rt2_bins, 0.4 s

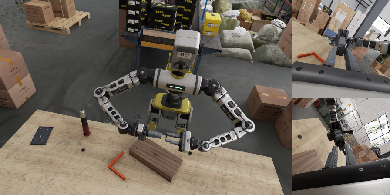R 401 -40 240, 1 100 0, 31 0 95, 20. L 399 7 238, 8 -99 14, -95 -3 31, 25. Base. Camera 1078 -28 1077, -75 -12 -65, -21 97 7

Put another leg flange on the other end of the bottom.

0 126 144 128 126 125 113 186 128 128 128 128 128 128 203 128 128 128
